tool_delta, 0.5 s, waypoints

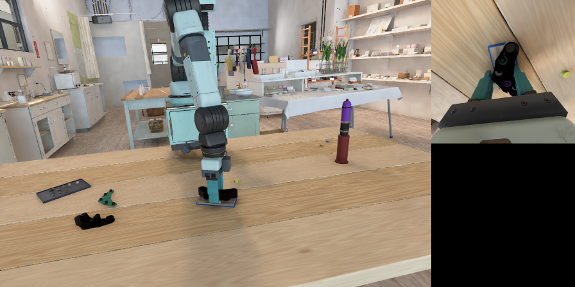R -19 364 682, 0 100 0, 24 0 97, 46. Camera 392, -2 29 96, 100 6 0

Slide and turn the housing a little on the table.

R508508486501500520494
